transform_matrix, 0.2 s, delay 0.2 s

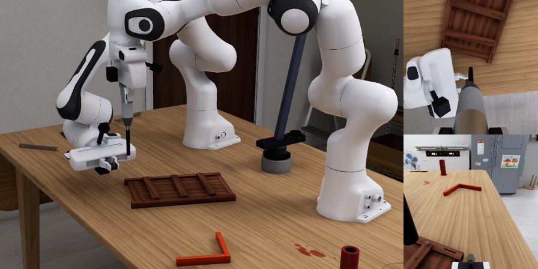R 579 -59 108, -1 98 -17, 100 0 0, 2. L 535 -45 320, -2 0 -100, 11 99 0, 32. Camera 1359 1529 774, -54 -78 -31, -83 56 2
right matrix: 0.000 1.000 -0.005 0.579 0.174 0.005 0.985 -0.059 0.985 -0.001 -0.174 0.108; gripper: 0.002
left matrix: -0.993 0.113 -0.021 0.535 0.113 0.994 0.001 -0.045 0.021 -0.002 -1.000 0.320; gripper: 0.032

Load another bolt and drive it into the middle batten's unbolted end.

right matrix: 0.002 1.000 0.001 0.580 0.172 -0.001 0.985 -0.054 0.985 -0.002 -0.172 0.108; gripper: 0.000
left matrix: -1.000 0.007 -0.016 0.579 0.007 1.000 -0.003 -0.043 0.016 -0.003 -1.000 0.328; gripper: 0.000
